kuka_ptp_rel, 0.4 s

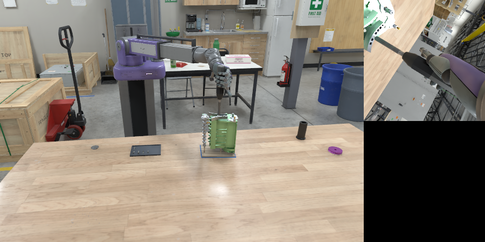R joints -37 91 238 -61 -41 -17, 837 398 342, 74 -60 -30, 61 79 -10, 0, tips 65 96 79, 21 45 90, 5 36 84, -11 33 78, -28 42 74. Torso joints 679. Base. Camera 1833 150 659, -90 9 -42, 11 99 -1

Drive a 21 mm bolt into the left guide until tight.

PTP_REL {A1 0.04, A2 -0.20, A3 0.9, A4 -0.16, A5 0.13, A6 0.21}
SET_middle({middle_x -0.1, middle_y -0.9, middle_z -0.3})
SET_little({little_x 0.0, little_y -0.8, little_z -0.9})
